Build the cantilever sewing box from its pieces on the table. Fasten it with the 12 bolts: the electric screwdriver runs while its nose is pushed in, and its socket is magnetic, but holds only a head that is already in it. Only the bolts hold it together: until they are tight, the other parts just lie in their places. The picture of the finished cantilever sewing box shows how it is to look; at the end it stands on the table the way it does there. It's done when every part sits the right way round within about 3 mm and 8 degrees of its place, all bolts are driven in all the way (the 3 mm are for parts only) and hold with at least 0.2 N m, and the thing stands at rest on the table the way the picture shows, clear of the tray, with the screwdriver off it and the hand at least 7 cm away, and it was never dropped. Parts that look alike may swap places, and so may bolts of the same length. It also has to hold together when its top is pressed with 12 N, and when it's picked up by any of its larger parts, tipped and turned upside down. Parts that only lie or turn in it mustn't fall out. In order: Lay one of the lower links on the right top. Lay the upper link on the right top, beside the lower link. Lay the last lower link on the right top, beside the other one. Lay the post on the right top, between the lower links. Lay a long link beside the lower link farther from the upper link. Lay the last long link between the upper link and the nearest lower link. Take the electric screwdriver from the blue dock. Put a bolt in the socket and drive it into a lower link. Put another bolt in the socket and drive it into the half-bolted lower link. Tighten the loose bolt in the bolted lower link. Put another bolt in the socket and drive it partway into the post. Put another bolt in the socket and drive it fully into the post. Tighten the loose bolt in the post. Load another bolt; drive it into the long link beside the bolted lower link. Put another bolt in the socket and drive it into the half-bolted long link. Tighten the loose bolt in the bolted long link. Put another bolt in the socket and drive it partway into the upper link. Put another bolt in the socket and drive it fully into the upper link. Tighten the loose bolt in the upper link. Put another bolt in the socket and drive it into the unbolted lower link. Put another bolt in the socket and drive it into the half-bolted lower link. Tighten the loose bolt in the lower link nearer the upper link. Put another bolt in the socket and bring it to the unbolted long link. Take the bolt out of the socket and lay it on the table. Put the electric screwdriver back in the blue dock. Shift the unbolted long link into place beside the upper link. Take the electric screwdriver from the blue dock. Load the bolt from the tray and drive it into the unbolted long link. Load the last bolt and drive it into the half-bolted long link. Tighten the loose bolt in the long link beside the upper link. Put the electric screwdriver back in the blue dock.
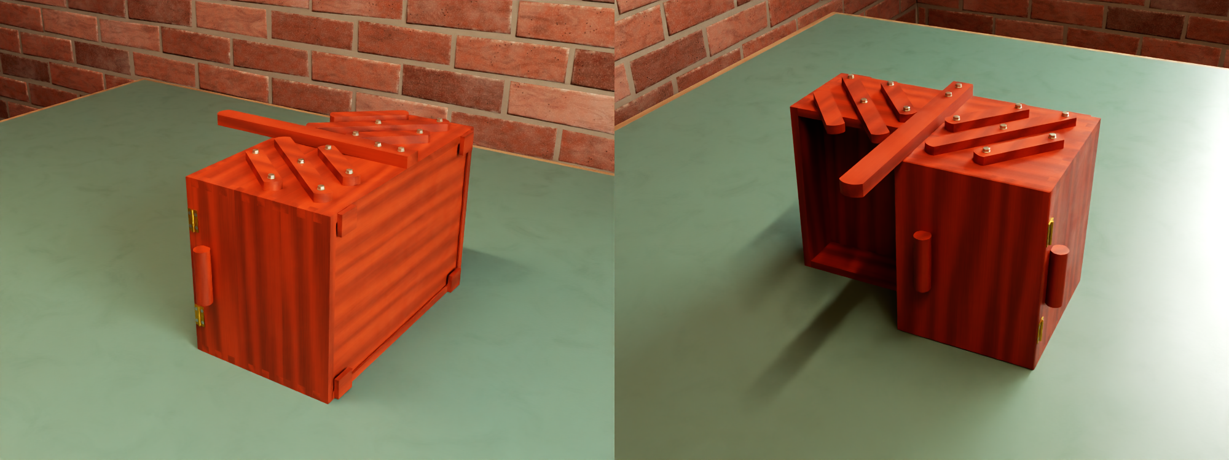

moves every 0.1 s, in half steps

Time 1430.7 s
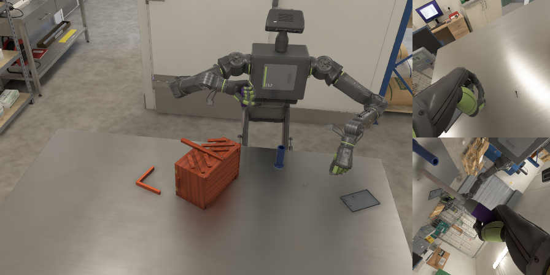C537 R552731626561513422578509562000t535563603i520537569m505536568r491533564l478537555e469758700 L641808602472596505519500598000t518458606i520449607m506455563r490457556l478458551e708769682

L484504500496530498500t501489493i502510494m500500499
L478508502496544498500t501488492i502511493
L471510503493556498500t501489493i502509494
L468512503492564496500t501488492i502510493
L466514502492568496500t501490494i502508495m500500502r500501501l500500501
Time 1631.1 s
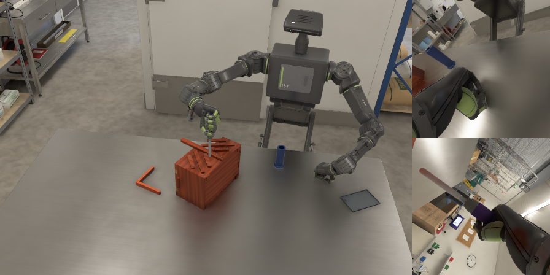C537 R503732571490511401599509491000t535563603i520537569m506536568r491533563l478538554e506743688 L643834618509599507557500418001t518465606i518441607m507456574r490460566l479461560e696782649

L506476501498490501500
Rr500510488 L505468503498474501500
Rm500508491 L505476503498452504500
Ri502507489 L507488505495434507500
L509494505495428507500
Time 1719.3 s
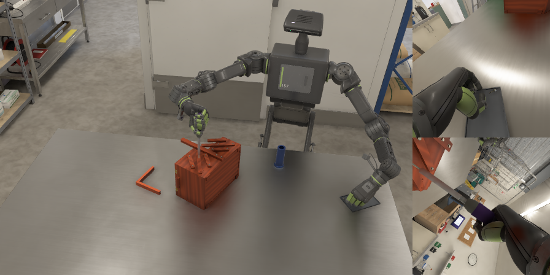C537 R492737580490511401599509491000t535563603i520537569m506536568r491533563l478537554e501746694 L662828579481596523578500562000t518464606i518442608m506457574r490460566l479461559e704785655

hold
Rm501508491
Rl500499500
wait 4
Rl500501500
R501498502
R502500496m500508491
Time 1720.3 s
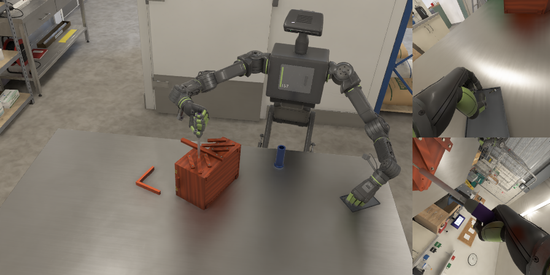C537 R492737579490511401599509491000t535563603i520537569m506536568r491533563l478537554e501746694 L662828579481596523578500562000t518464606i518442608m506457574r490460566l479461559e704785655

R502500493
R502500493
R501500494
hold
R501498502
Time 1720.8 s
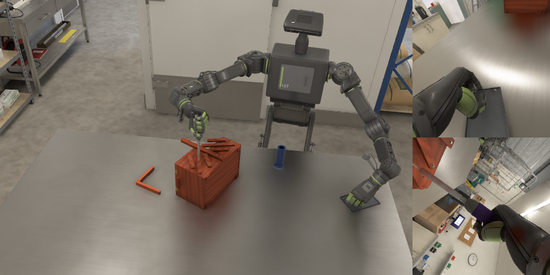C537 R492738577490511401599509491000t535563603i520537569m506536568r491533563l478538554e503745691 L662828579481596523578500562000t518464606i518442608m506457574r490460566l479461559e704785655

R500500503l501500500
hold
R503500503
R503500503
R501500504
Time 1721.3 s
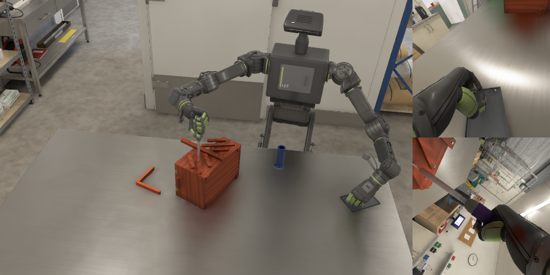C537 R492739577490511401599509491000t535563603i520537569m506536568r491533563l479538554e503745691 L662828579481596523578500562000t518464606i518442608m506457574r490460566l479461559e704785655

R501500504
R501502504
R501496504m499508491
hold
Ri501507488
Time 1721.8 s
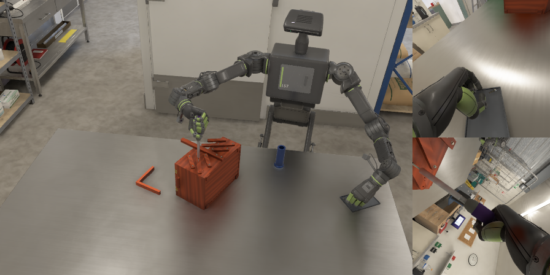C537 R492739577490512401599509491000t535563603i520537569m505536568r491533563l479538554e503745691 L662828579481596523578500562000t518464606i518442608m506457574r490460566l479461559e704785655

R503496503
hold
Rm500508491l499500500
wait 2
Rm501508491
Rl501500500
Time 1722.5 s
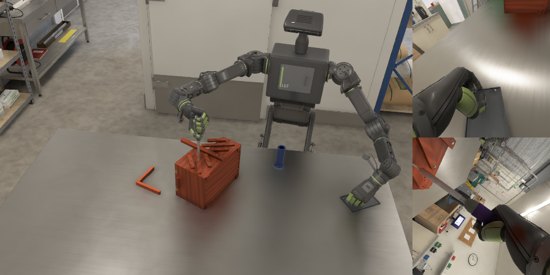C537 R492739577490511401599509491000t535563603i520537569m505536568r491533563l478538554e503745691 L662828579481596523578500562000t518464606i518442608m506457574r490460566l479461559e704785655

hold
hold
hold
hold
hold
hold
Ri501508489
hold
hold
Rm500508491
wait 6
R501494504
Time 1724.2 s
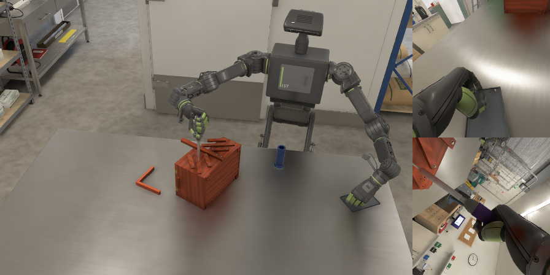C537 R492739577490511401599509491000t535563603i520537569m506536568r491533563l478538554e503745691 L662828579481596523578500562000t518464606i518442608m506457574r490460566l479461559e704785655

R503492503
R503492503
Rm499508490l499500500
hold
R504498505
R504500505
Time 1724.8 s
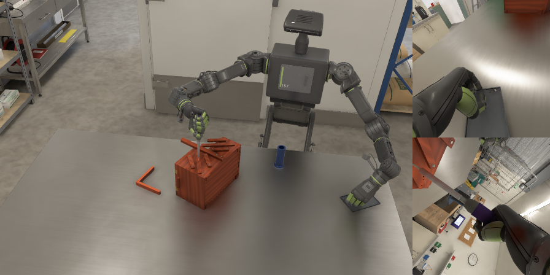C537 R492738577490511401599509491000t535563603i520537569m505536568r491533563l477538554e503745691 L662828579481596523578500562000t518464606i518442608m506457574r490460566l479461559e704785655

R501500504r499511490l501500500
R501500504m500508491
Ri502507489
R503500503
R503500503r499510489
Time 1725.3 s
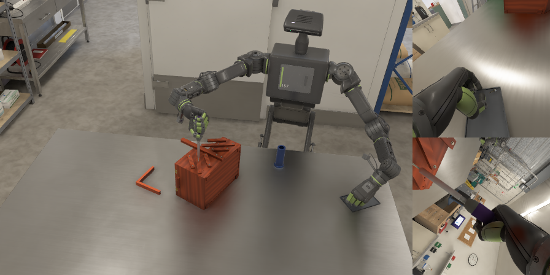C537 R492739577490511401599509491000t535563603i520537569m505536568r491533564l478538554e503745691 L662828579481596523578500562000t518464606i518442608m506457574r490460566l479461559e704785655

R503502503m501508490
R503502503
R501502504
R501500504
R501500504
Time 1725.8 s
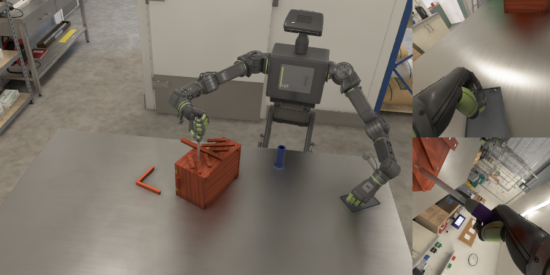C537 R492740577490511401599509491000t535563603i520537569m506536568r491533564l478538554e503746691 L662828579481596523578500562000t518464606i518442608m506457574r490460566l479461559e704785655

hold
R503500503r499510488
hold
hold
Ri501507489
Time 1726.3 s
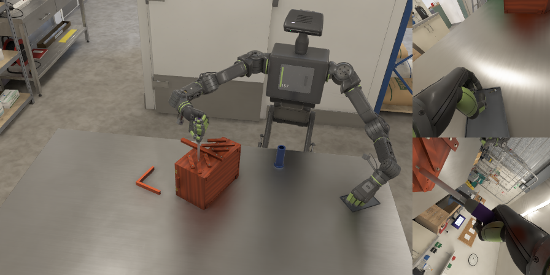C537 R492741577490511401599509491000t535563603i520537569m506536568r491533564l478538554e503746691 L662828579481596523578500562000t518464606i518442608m506457574r490460566l479461559e704785655

Rm500508491
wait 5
R503500503m499508491
R503504503
R501510504
R500512503
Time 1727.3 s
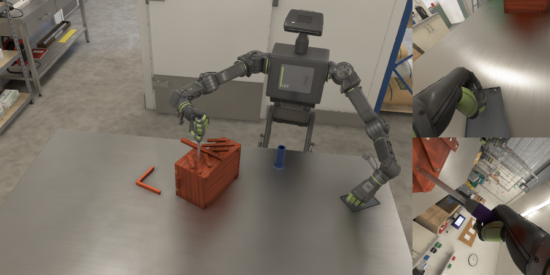C537 R492741577490511401599509491000t535563603i520537569m505536568r491533563l478538554e503747692 L662828579481596523578500562000t518464606i518442608m506457574r490460566l479461559e704785655

R500510500r500510489
hold
R500510500m501508490
hold
hold
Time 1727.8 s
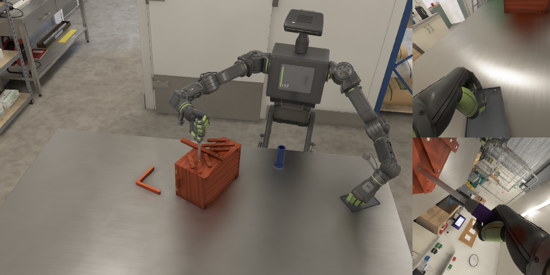C537 R493742577490512401599508491000t535563603i520537569m505536568r491533564l478538554e504746691 L662828579481596523578500562000t518464606i518442608m506457574r490460566l479461559e704785655

R497510503
hold
hold
R498510501
hold
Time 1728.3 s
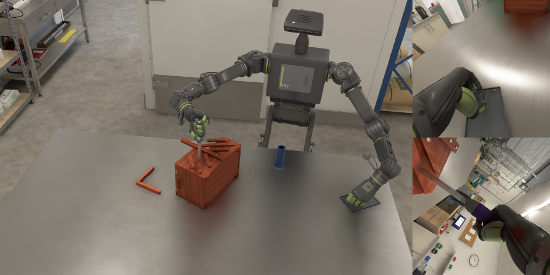C537 R492743577490513401599508491000t535563603i520537569m506536568r491533564l478538554e504747691 L662828579481596523578500562000t518464606i518442608m506457574r490460566l479461559e704785655

R498508501
R497508503i501508489m500508491r499510488
R497510503
hold
hold
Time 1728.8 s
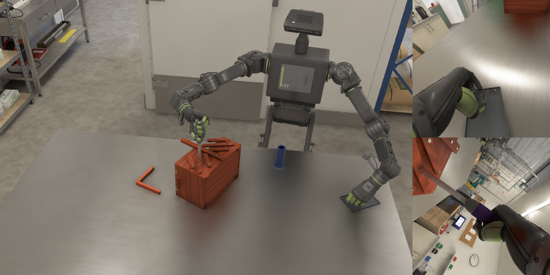C537 R492743577490513401599508491000t535563603i520537569m505536568r491533563l478538554e504747691 L662828579481596523578500562000t518464606i518442608m506457574r490460566l479461559e704785655

hold
R497510503
R498510501
hold
hold
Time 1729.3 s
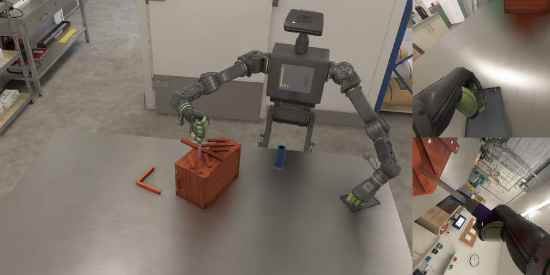C537 R493743577490513401599508491000t535563603i520537569m505536568r491533564l478538554e504747691 L662828579481596523578500562000t518464606i518442608m506457574r490460566l479461559e704785655

R497512503
hold
hold
hold
hold
